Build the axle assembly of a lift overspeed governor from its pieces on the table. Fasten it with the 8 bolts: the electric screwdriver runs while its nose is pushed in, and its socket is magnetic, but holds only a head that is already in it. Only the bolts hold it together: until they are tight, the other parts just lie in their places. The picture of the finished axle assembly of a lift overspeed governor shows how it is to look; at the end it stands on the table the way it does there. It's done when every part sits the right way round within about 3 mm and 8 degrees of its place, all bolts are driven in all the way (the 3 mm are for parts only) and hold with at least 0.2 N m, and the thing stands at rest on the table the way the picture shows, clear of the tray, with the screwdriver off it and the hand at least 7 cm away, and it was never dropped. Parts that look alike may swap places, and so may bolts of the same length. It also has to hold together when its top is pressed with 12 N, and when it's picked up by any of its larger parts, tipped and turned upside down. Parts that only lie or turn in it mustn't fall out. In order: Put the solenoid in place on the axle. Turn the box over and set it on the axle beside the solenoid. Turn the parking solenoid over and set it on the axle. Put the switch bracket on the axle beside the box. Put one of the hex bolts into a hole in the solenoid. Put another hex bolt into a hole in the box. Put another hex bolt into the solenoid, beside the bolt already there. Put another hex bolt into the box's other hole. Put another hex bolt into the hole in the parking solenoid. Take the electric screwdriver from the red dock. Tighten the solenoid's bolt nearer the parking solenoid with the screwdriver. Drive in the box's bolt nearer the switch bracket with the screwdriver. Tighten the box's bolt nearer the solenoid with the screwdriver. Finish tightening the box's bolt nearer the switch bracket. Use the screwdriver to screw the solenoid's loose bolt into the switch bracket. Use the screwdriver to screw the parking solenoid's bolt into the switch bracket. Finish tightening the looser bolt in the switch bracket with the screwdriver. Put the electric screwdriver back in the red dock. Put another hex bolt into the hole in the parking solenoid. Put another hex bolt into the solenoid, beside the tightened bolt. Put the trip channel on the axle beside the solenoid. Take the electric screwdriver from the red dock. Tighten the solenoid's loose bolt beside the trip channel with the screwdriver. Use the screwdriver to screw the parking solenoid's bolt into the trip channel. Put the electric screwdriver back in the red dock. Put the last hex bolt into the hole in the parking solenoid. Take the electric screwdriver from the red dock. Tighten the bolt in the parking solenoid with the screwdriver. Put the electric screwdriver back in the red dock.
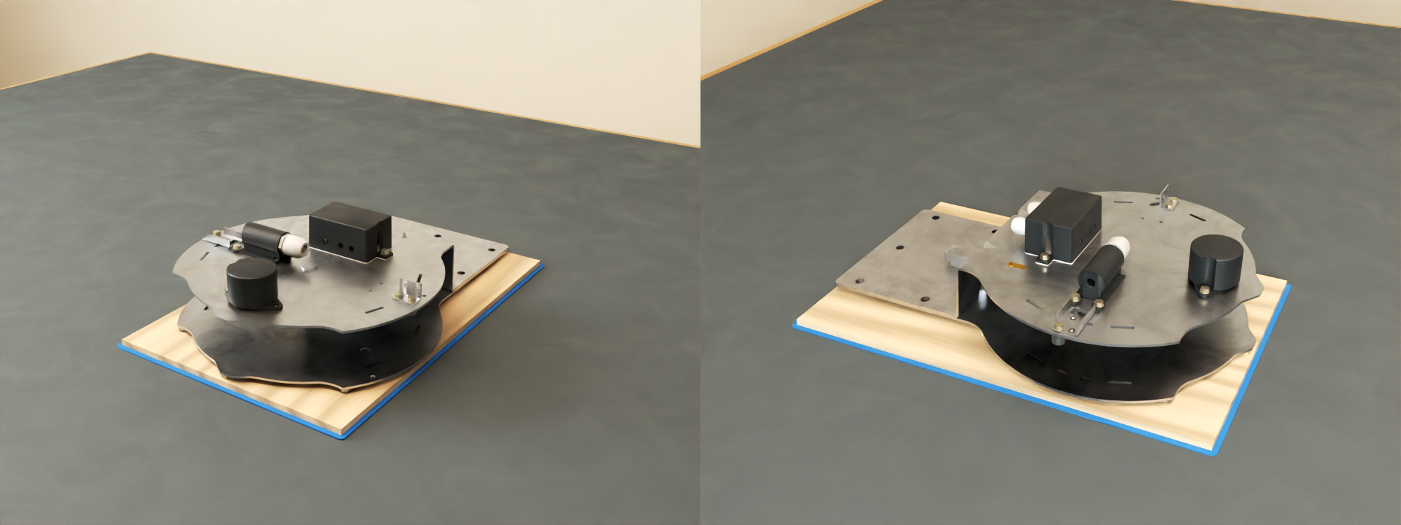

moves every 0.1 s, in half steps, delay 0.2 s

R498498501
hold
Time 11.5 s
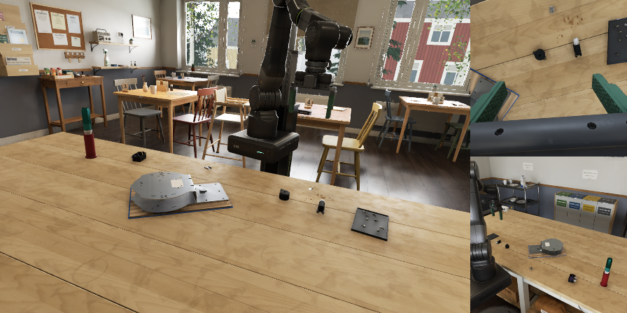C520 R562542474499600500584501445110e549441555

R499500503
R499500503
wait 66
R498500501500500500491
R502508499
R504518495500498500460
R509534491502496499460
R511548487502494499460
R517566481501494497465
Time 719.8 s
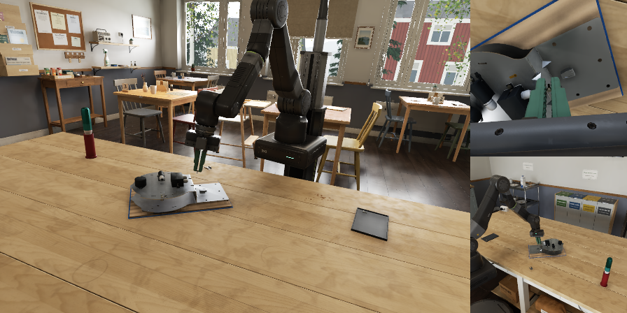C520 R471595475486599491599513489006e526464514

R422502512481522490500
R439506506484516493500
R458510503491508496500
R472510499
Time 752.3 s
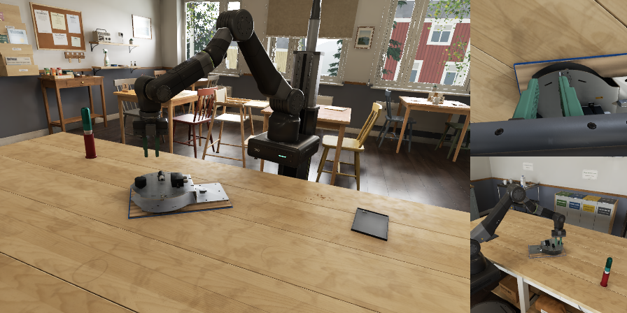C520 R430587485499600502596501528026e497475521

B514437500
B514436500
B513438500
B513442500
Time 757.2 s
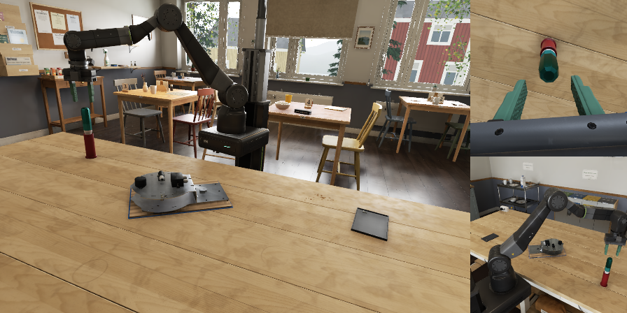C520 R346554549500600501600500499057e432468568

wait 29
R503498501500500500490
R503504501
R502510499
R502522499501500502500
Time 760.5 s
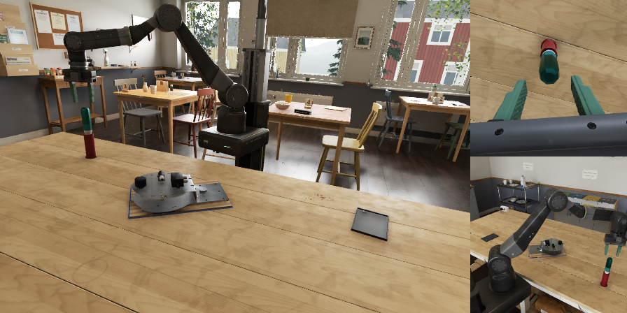C520 R346555549500600501600500499057e432468568

R504534500
R504546500
R503552501
R501558502
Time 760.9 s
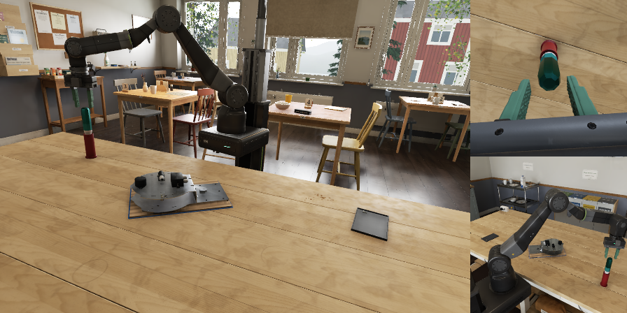C520 R346561549500600502600500499047e431469567

R502558503
R504552503
R504544500
R504534500
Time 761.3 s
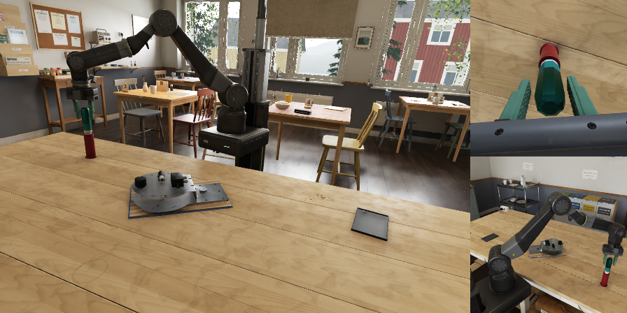C520 R346574549500600502600500499047e428473566

R503522501
R503512501
R503506501
hold
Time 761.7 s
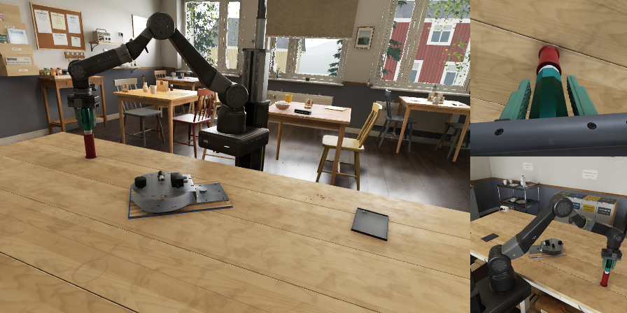C520 R346581549500600502600500500047e425476565

R503500501500500500460
R503500501500500500460
R503500501500500500460
R503500501500500500460
hold
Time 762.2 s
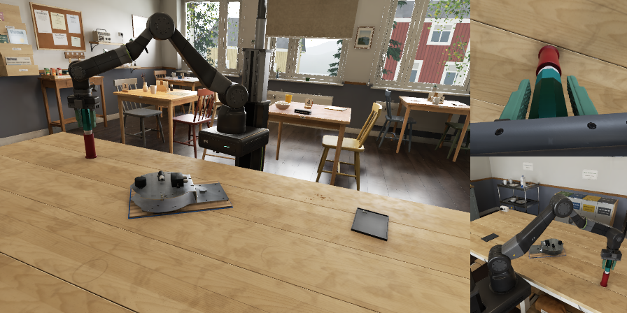C520 R346581549500600502600500500041e425476565

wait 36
R501494502
R501488502
R501476502
R503464501
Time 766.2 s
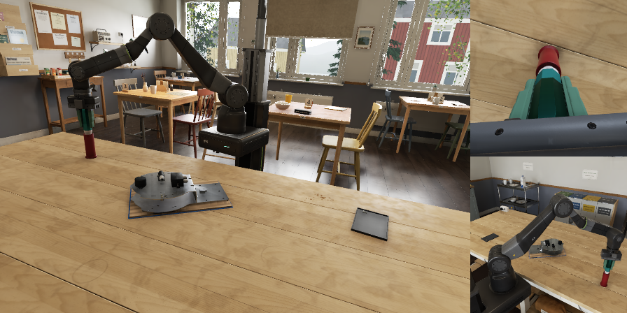C520 R346581549500600502600500500031e425476565

R504456500
R502452499
R502450499
R502452499
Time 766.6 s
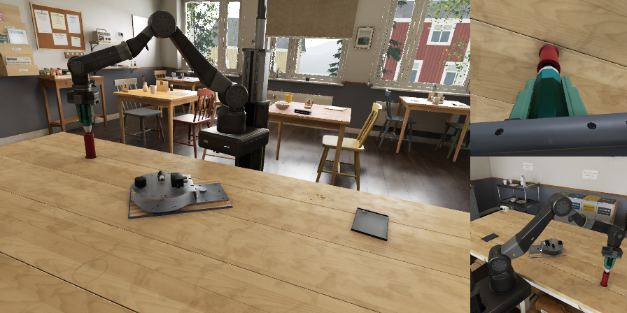C520 R346575549500600502600500499031e427474565

R502450499
R503450501
R503452501
R502454499
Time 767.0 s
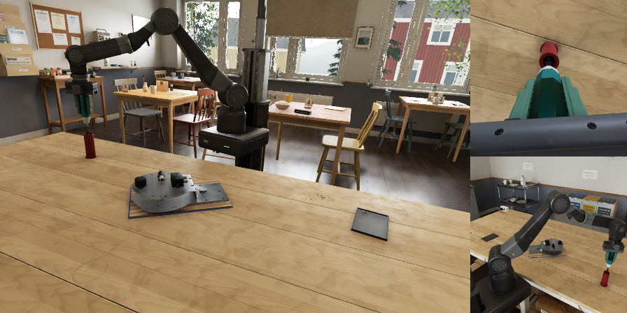C520 R346565549500600502600500499031e430471567

R503454498
R509454495
R521462488500496500500
R536472478500492500500
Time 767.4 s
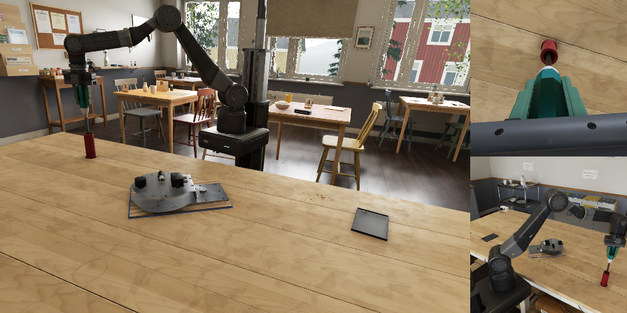C520 R346556549500600502600500499031e432468567

R554484465500486500500
R568492453500482500500
R577500446500480500500
R583504443500480500500
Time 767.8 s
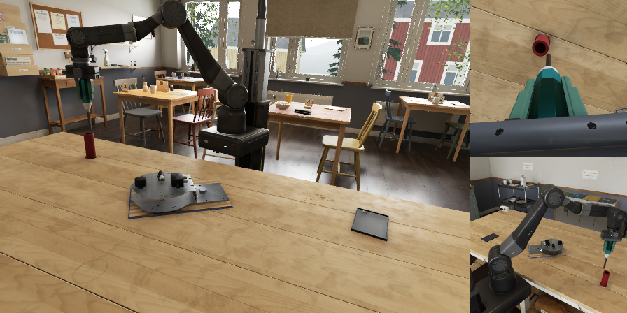C520 R353550544500600502600500505031e438463567

R584504442500480500500
R586504441500478500500
R586506441500478500500
R584506442499480498500
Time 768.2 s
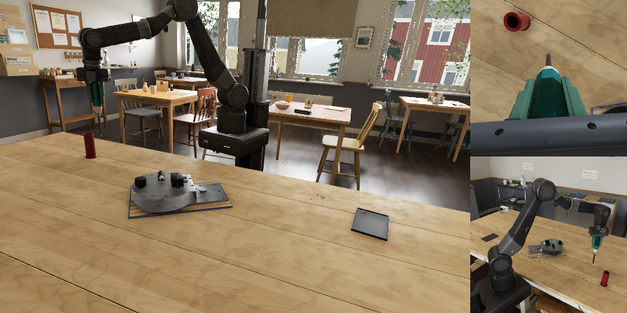C520 R369552532499600502598500520031e449457563

R584504442499480498500
R584502442500478500500
R584502442500478500500
R582504441500480500500
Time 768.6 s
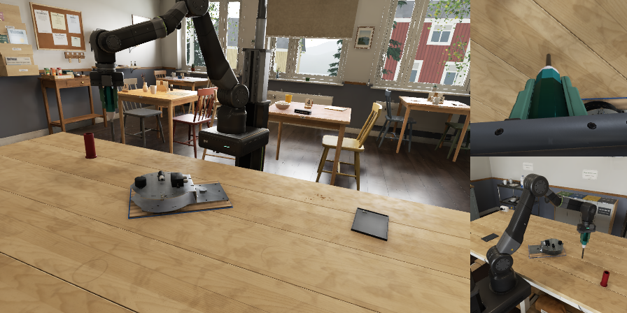C520 R387554519499600502593500536031e459453560

R581504439499480498500
R581506439499478498500
R583504440498478501500
R584504442500480500500
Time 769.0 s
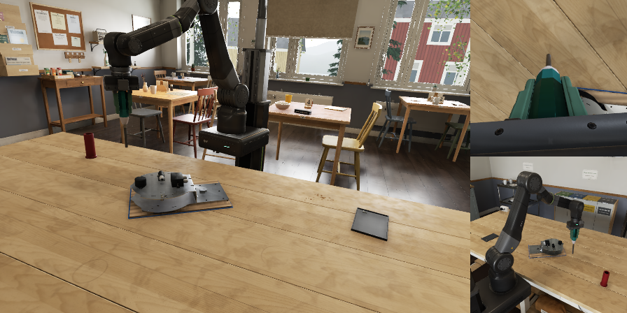C520 R405555505499600502587500550031e468451556

R584504442499480498500
R584504442499478498500
R583504443500478500500
R579506445500478500500
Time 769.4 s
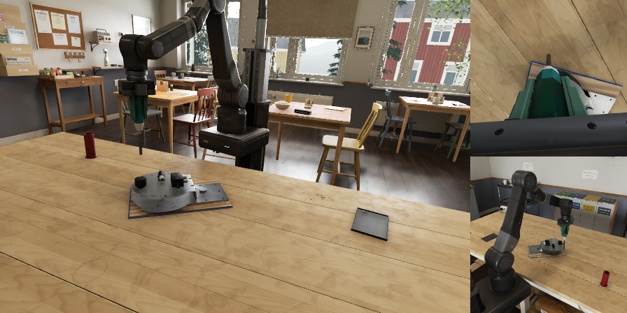C520 R422557492499600502578500563031e475451551

R570506452499480498500
R556504462499484498500
R538502474
R522502486498496501500
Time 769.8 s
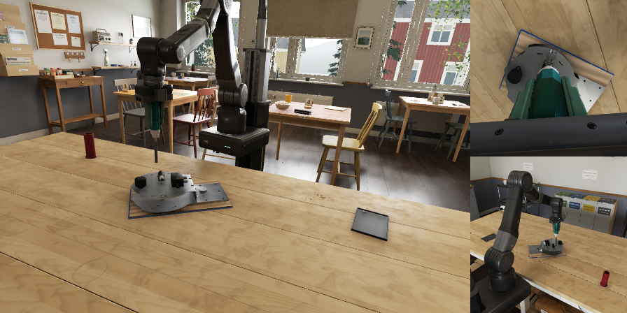C520 R439559480499600502566499575031e482452546

R509500495
R503498501500500500500
hold
hold
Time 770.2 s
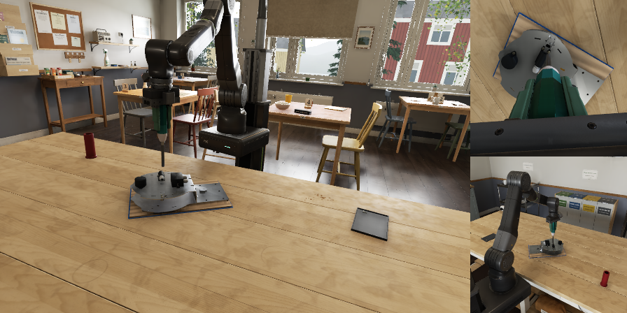C520 R445560476498600501563500578031e485453544

hold
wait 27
R499500503
R500506504
R500514504
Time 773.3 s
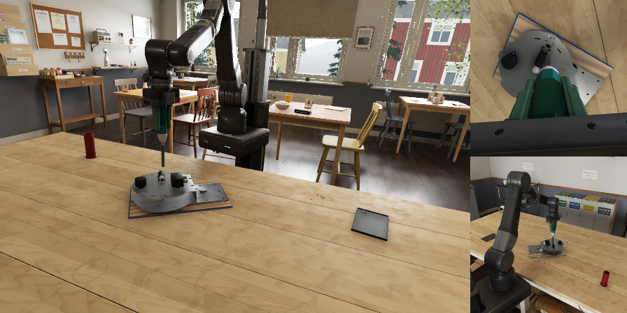C520 R445560476499600501563500577031e485453544

R500520504
R499520503
R500516500
R500510500
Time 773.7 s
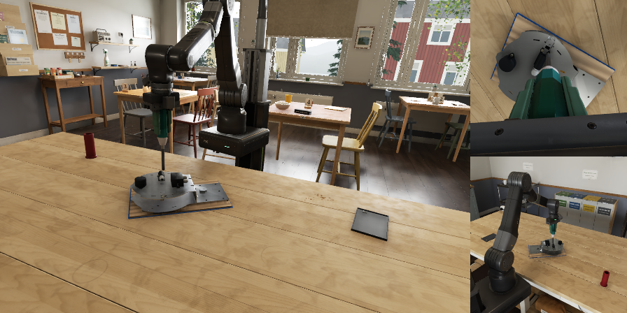C520 R445564476499600501563500577031e484453543

R500506500
R501504502
R501504502
R501504502
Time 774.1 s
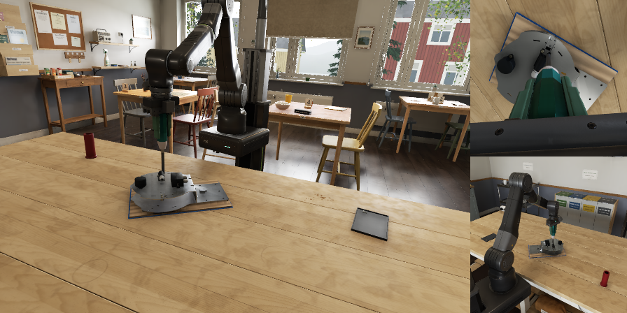C520 R445567476499600502563500577031e483455541

R501506502
hold
R501504502
hold
R501502502
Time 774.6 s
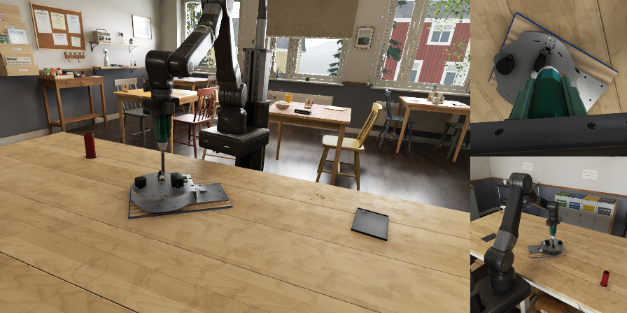C520 R445567476498600502563500577031e483455540

R501500502
R501498502
R501498502
R501498502
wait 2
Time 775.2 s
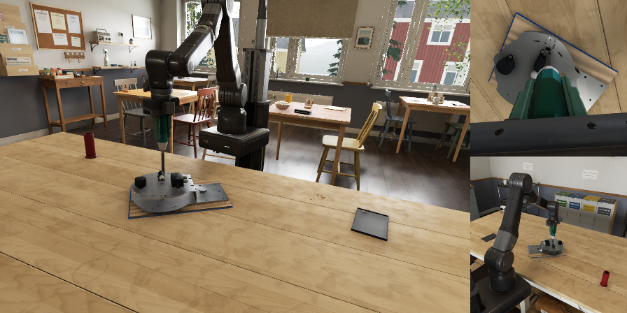C520 R445567476498600502563499577031e483455541

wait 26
R501500502
R501502502
R499506503
R499508503
R501508502
hold
R501506502
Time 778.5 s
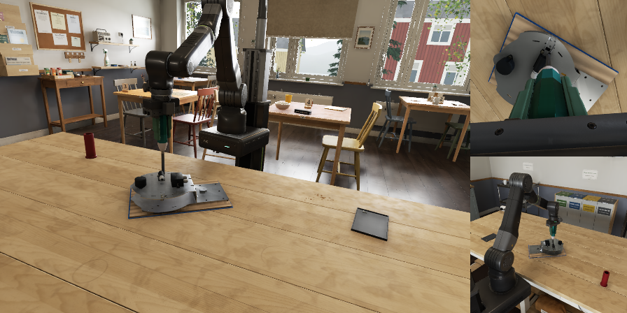C520 R445568476499600502563500577031e483455540

hold
hold
hold
hold
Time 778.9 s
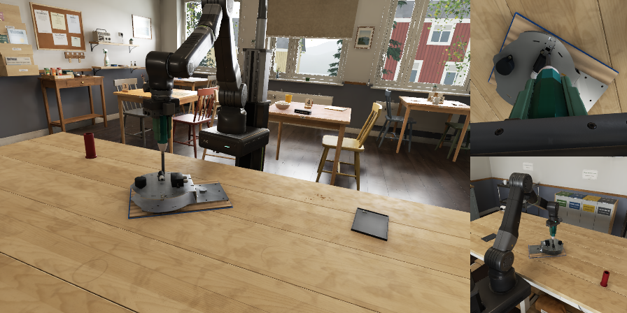C520 R445568476498600502563500577031e483455540

hold
R501506502
hold
hold
